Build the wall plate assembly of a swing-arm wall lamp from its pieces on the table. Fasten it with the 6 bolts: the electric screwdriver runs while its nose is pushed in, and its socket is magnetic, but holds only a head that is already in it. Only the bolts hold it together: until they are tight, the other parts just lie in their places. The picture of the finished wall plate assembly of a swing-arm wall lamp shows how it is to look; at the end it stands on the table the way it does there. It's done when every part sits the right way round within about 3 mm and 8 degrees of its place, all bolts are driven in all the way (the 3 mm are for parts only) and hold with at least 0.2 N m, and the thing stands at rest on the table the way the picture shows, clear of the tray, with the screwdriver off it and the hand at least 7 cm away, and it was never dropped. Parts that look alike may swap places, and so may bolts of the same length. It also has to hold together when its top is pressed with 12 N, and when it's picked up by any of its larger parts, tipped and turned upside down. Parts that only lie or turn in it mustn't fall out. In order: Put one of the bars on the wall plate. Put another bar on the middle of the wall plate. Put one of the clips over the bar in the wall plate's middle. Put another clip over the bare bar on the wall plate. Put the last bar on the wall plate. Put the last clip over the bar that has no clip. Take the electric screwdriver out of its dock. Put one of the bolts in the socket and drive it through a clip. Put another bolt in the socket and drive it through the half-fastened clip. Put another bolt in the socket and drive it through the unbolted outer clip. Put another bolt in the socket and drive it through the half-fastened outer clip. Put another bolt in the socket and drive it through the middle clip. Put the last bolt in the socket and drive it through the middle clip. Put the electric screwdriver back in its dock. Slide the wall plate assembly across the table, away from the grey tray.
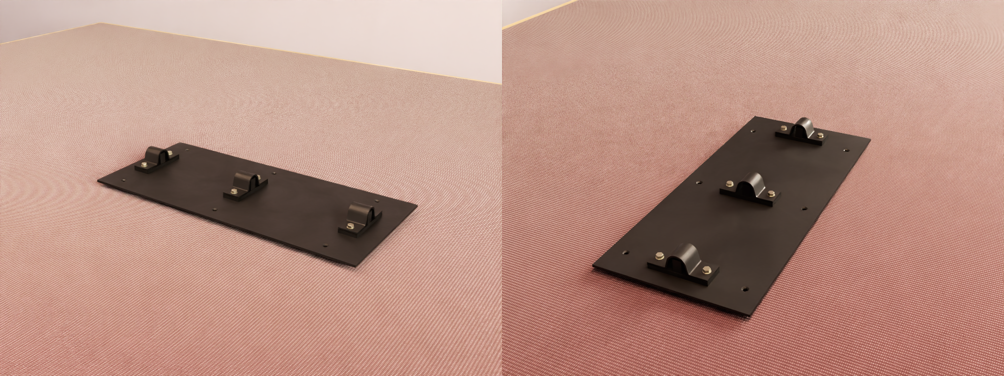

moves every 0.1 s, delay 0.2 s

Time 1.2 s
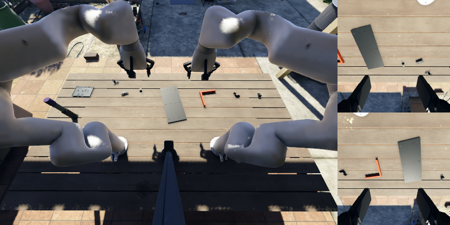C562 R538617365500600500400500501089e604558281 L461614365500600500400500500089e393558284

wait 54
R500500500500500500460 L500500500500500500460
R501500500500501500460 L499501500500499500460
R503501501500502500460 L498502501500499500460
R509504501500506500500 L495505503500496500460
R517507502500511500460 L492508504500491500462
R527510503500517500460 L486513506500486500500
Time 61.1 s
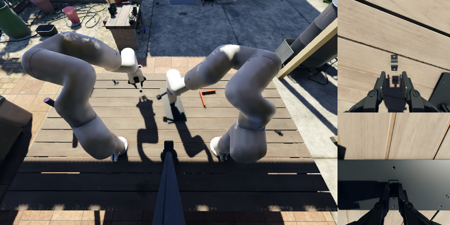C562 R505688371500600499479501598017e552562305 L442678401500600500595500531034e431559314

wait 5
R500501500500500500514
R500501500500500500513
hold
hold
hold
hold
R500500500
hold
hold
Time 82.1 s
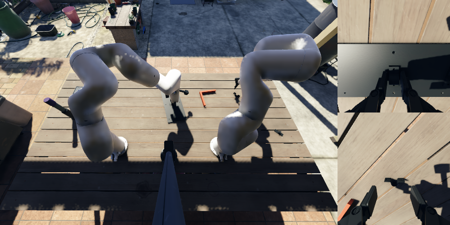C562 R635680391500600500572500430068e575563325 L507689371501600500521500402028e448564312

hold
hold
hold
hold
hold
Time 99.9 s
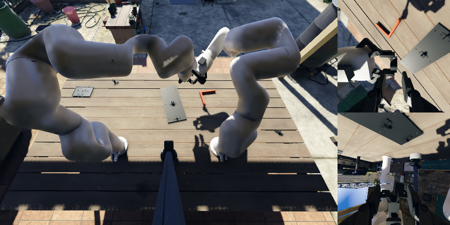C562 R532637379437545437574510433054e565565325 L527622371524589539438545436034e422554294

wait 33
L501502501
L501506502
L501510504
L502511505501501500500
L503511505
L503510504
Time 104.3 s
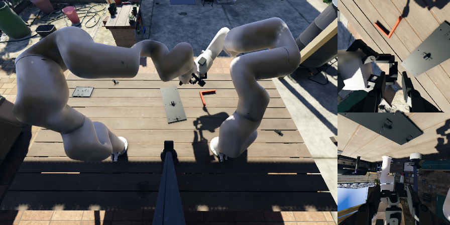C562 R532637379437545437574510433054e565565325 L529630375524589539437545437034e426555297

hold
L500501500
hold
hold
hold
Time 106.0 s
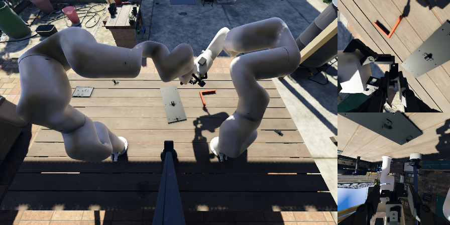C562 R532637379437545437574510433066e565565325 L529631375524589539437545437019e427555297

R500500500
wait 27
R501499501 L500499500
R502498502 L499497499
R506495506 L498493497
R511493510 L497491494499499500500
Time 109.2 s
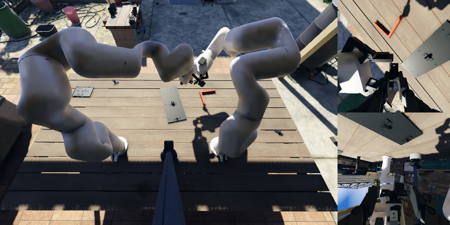C562 R532636379437545437574509433068e566565325 L529630375524589539437546437019e427555297

R517491513501499501500 L495493491498498500500
R522491512502498502466 L495496489497496500500
R529494508505497503500 L495504488495493499500
R535501502508495504500e506501504 L495511487494491499500
R540506495511493506500 L493518487493489499500
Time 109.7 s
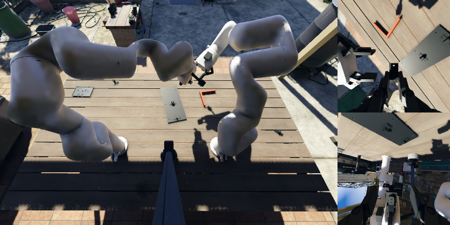C562 R543632385438546437575514436060e568567330 L527629370523590537442543431019e423554295

R544509489512492507500 L493521486492489499500
R546510488513492508500 L494522486492488500500
R543512487514490508500 L494522486492488500500
R544512486514490507500 L494522485492488500500
R543513486514490507500 L494520487493488500500
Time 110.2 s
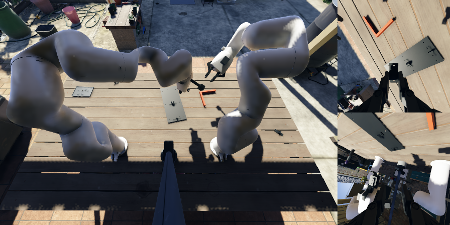C562 R569638379440553440580541456034e574565328 L522641361516595527461531413019e424554295

R544512486514490507500e508497497 L493521486493488500500
R544512486514489507500 L492522486492487501500
R544512487513489506500 L494520486493488501500
R545512487513489506500 L494520485494488501500
R544511487513488506500 L494521484494487501500
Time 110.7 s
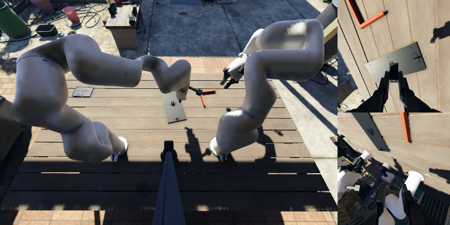C562 R591644372443560443579559482034e580563327 L519651355510598518481519404019e426554296

R546510485513488506500 L494522484493487502500
R544511485513489505500 L494522485493488502500
R546512482513489504500 L493522486494488502500
R544512480513490501500 L494521487495488502500
R543513476514492498500 L494522487495488502500
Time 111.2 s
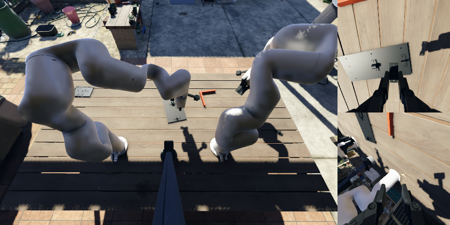C562 R616650363448567447572568514034e586563326 L516663346504600507505507400019e430555297

R543513472514493495500 L495522488495490502500
R540512472513494492500 L496521492497494501500
R541513470514494491500 L497521495498496501500
R543513469514495491500 L498519498e512503502
R542513469513494491500 L499515499
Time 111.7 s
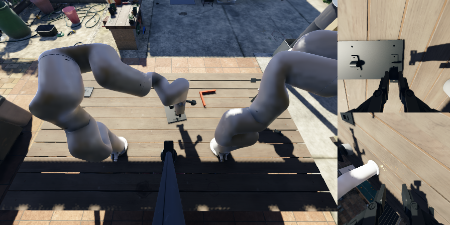C562 R639658348461583461574554540034e591558313 L513675341500600501520501402019e435557300

R542512469513494490500 L499512499
R543513468513494490500 L500506500
R544513470513494490500 L500503500
R543514469513494490500
R542513469512494489500
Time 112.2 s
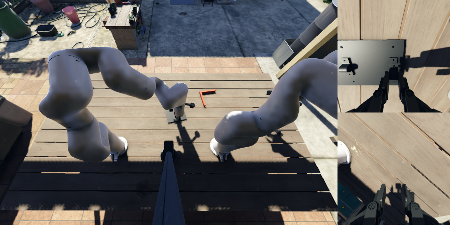C562 R666665329480596481575527560034e593555299 L513681341500600501521501402019e438558300

R539514472511494489500
R537515475510494490500
R530518480508495492500e508505524
R523519486506497494500
R513518492504499496500
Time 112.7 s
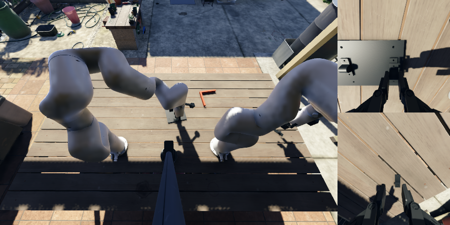C562 R684674316497600497570504571034e597556303 L513681341500600501521501402019e438558300

R506514496502500497500
R501509500
R500505500
hold
hold
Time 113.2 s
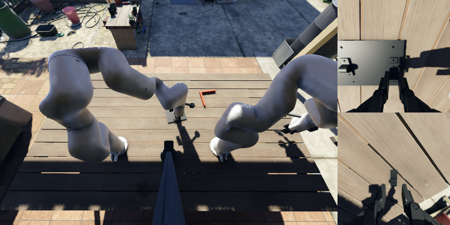C562 R687679314500600500569500572034e600559309 L513681341500600501521501402019e438558300

hold
hold
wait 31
L501501501
L501502501
L500505500
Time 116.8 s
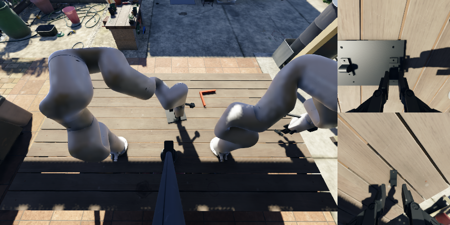C562 R687679314500600500570500572034e600559309 L513681341500600501521501402019e439558301

L500508500
L500510499
L501508500
L501506500
L500504500
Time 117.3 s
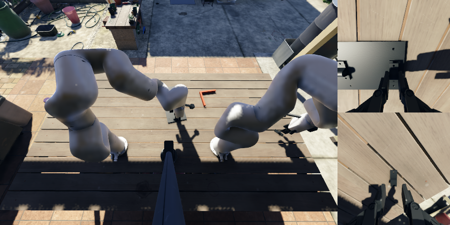C562 R687679314500600500570500572034e600559309 L513685341500600500521500402019e441559302

L500503499
L499502499
hold
L500501500
hold
hold
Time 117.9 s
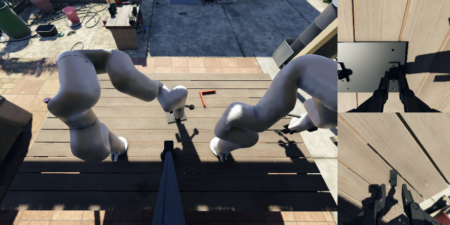C562 R687679314500600500570500572034e600559309 L513686341500600501521501402019e442559302

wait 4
L500501500500500500515
L500501500500500500509
hold
hold
hold
L500500500
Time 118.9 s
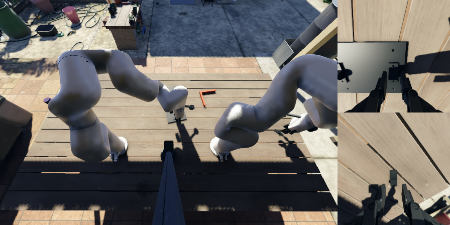C562 R687679314500600500570500572034e600559309 L513687341500600501521501402028e443559302

L501502500
L501505500499499500500
L500506500
L500504501
L500504500
hold
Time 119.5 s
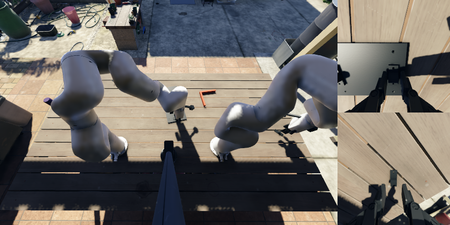C562 R687679314500600500570500572034e600559309 L514689341500600500521500402028e444560303

hold
L500499500500500500472
L500500500
L500500501
hold
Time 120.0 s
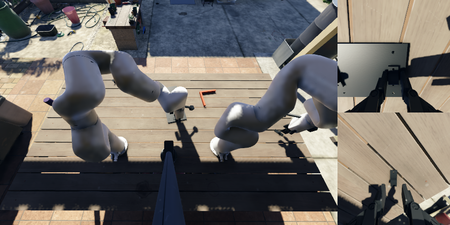C562 R687679314500600500570500572034e600559309 L514689341500600500522500402019e444560303

hold
hold
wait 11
L500501500500500500515
L500501500500500500511
hold
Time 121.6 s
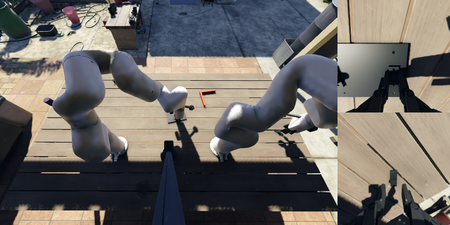C562 R687679314500600500570500572034e600559309 L514689341500600500521500402019e445560303

hold
hold
L500499500
hold
hold
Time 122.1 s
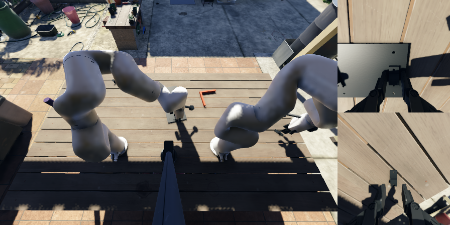C562 R687679314500600500570500572034e600559309 L514689341500600500521500402030e445560303

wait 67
R500501500
R500503500 L500498500
R500507500 L500493500
R501513499 L500486500
R501517498 L500481500
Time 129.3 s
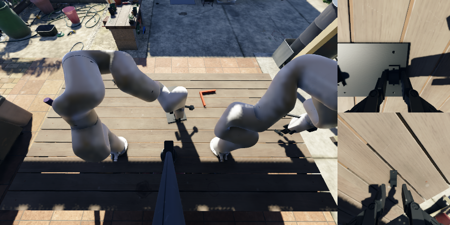C562 R687682314500600500569500572034e601559311 L513687341500600500521500402030e444560303

R501516499 L500477500
R500514500 L499477500
R499513500 L500479500
R499510500500500500466 L500485500
R499506500 L501490500
